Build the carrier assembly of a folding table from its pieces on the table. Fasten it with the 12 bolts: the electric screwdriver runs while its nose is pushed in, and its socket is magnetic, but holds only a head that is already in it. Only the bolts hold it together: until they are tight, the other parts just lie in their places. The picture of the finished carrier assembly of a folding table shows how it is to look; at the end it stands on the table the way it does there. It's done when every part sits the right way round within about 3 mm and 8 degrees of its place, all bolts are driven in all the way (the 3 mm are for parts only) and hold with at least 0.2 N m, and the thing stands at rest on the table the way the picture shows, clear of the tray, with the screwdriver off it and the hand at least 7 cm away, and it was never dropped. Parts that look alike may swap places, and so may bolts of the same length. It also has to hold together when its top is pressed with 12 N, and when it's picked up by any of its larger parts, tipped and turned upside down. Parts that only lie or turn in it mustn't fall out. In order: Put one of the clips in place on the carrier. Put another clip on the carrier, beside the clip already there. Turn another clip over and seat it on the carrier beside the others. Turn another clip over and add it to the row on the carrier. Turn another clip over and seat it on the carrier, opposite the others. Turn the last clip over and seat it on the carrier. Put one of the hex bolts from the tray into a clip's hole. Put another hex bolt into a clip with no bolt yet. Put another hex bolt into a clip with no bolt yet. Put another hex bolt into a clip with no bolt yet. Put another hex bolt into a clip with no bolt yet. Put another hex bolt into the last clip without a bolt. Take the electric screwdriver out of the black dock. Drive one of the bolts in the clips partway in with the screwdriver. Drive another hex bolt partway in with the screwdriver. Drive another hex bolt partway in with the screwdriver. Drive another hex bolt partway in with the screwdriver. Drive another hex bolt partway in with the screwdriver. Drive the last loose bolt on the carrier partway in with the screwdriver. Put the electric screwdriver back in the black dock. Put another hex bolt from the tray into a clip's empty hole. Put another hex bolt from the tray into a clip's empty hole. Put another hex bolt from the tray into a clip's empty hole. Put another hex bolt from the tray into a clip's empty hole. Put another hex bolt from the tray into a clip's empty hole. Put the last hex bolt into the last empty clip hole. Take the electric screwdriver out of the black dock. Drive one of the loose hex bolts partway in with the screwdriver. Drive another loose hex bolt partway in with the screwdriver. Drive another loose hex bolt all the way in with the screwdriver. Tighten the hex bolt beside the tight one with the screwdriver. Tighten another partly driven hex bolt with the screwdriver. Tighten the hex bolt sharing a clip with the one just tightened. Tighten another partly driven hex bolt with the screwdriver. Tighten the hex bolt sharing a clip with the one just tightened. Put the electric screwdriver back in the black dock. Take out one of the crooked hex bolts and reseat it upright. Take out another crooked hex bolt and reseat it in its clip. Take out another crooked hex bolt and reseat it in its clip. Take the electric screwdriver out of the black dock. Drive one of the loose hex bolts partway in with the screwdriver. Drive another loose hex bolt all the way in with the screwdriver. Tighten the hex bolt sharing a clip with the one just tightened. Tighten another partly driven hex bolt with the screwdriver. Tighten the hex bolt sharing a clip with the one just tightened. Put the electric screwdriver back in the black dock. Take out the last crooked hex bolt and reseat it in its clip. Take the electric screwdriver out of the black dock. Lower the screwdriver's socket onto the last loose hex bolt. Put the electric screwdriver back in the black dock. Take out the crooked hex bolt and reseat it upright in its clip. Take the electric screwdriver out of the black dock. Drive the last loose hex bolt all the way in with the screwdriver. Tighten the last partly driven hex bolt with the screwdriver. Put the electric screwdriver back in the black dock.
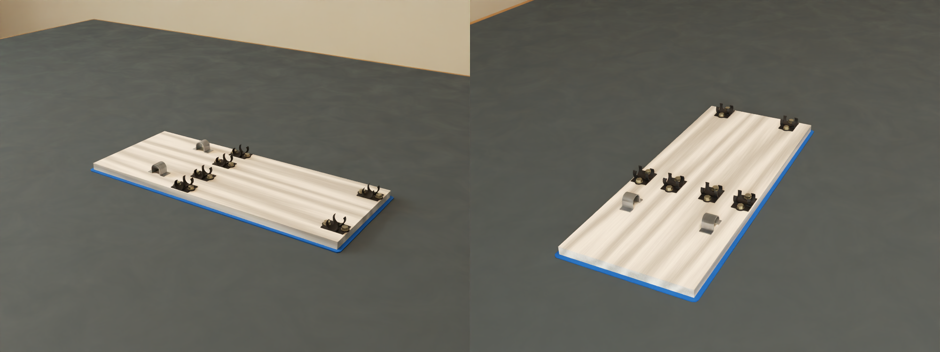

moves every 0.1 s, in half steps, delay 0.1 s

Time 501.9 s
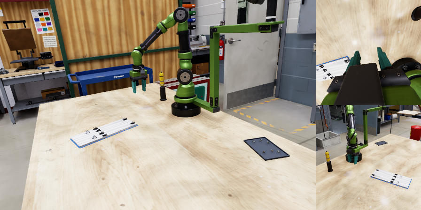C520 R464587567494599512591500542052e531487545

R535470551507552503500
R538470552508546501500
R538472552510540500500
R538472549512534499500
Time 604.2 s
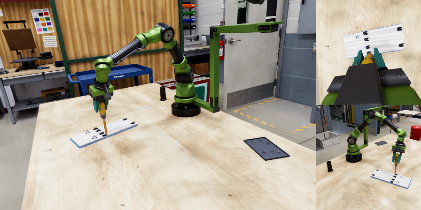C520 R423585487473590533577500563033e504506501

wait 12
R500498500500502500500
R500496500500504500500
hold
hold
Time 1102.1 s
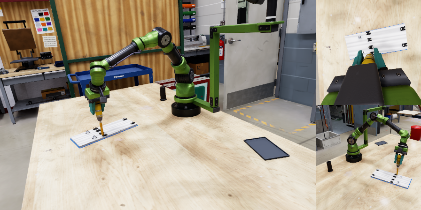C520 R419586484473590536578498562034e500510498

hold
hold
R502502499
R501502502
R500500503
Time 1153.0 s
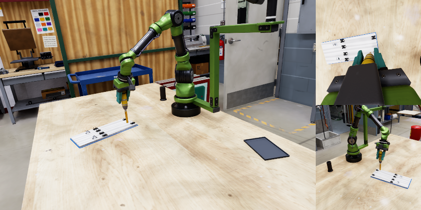C520 R445584511474591532577499564034e518490526

R506494495
R511498492
R511500492
R508502494
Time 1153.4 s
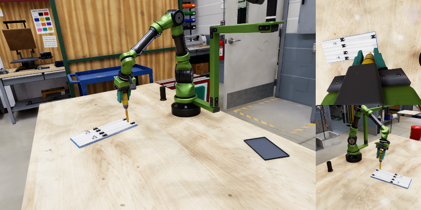C520 R447583510474591532577499564034e518490526

R505500496
hold
hold
hold
Re491498511
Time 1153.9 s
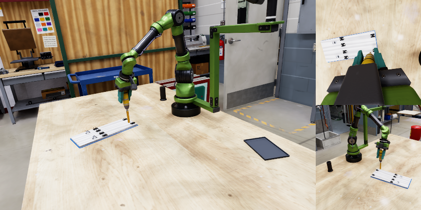C520 R448583510474591532577499564034e519490526

hold
hold
hold
hold
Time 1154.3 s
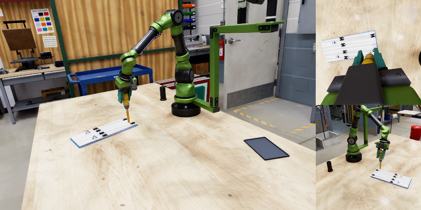C520 R448583510474591532577499564034e518490528

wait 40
R498500501
R495500506
R486498518
R475498530
R465498540
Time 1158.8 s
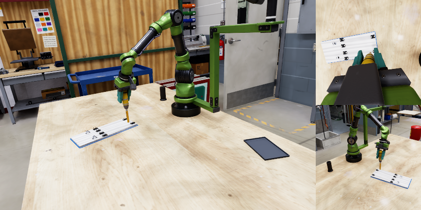C520 R446583512474591532577499564034e517490528

R459500549
R461500548
R466498542
R478498528
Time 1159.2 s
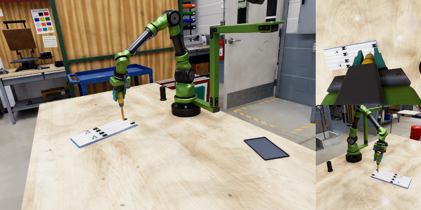C520 R438584522475591532577499564034e513490528

R488498514
R495498506
R498498501
hold
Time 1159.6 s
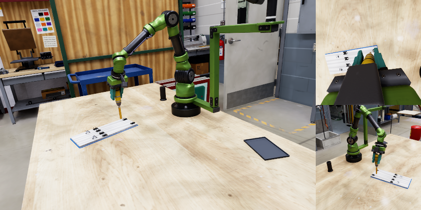C520 R435583525474591532577499564034e513491528

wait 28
R501500502
R502500503
R502500503
R502500503
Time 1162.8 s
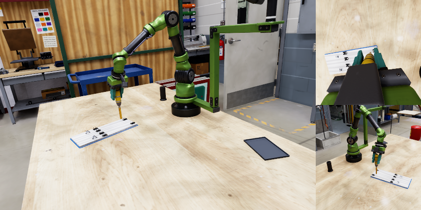C520 R435584525474591532577499564034e513491528

R502500503
R504500505
hold
R502500503
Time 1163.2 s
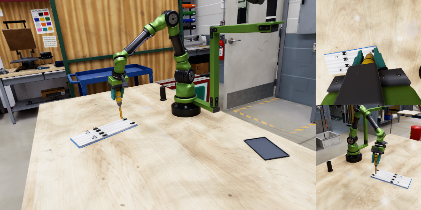C520 R436584526474591532577499564034e513490529

R502500503
R502500503
R502500503
R504502505
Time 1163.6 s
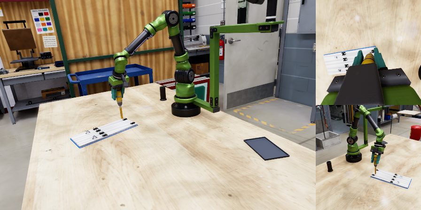C520 R436584527474591532577499564034e514490529

R504502505
R504500505
R502500503
R502500503
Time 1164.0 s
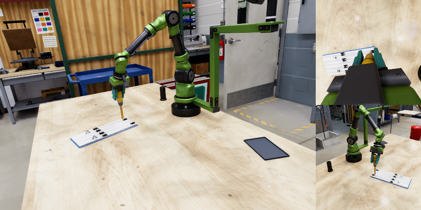C520 R437584528474591532577499564034e514490530

R502500503
R502500503
R502500503
hold
